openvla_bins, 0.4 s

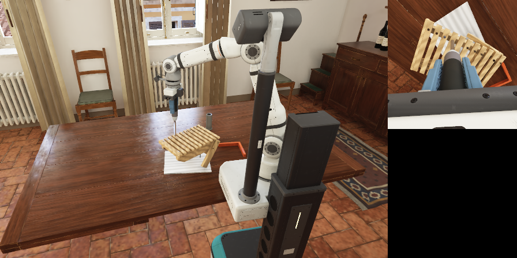R -96 -95 1257, -1 86 51, 36 -47 80, 31. Base. Camera 874, 0 -86 -50

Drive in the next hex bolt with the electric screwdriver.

128 130 129 128 128 128 1 128 128 128
